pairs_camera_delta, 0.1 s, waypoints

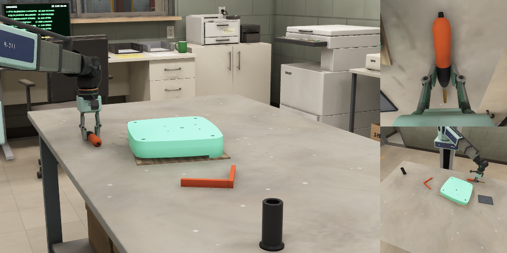R -329 29 1835, 1 97 23, -92 11 -39, 30. Base. Camera 473, -1 -97 -23

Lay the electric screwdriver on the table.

position x=+0 y=+1 z=+0 rotation rx=+0.0 ry=+0.0 rz=-0.2 grip=+15 | base forward=+0 left=+0 turn_left=+0.0
